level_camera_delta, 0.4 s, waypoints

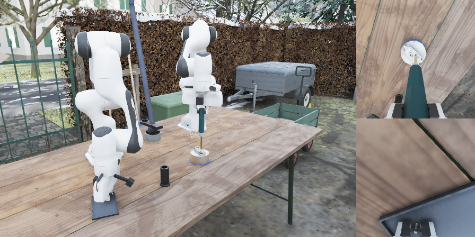R -285 609 895, 0 100 0, -8 0 -100, 11. L 117 348 1227, 0 100 -1, 94 0 -34, 28. Camera 1387, 0 30 95, 100 0 0

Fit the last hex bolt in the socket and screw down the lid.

R500502500500501500500 L500502500499501500472
